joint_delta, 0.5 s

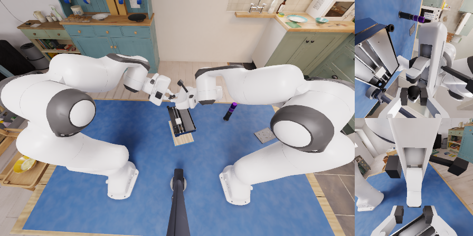R joints 23 -4 14 140 111 50 -122, 446 48 319, 9 96 -28, 96 -16 -24, 33. L joints -6 -6 22 139 77 78 -27, 451 69 327, -24 -91 -34, 16 -39 91, 19. Camera -89 3 901, 55 2 -83, 4 -100 0

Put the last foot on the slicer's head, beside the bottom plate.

R500502500498501502500481 L500500500500500500500516
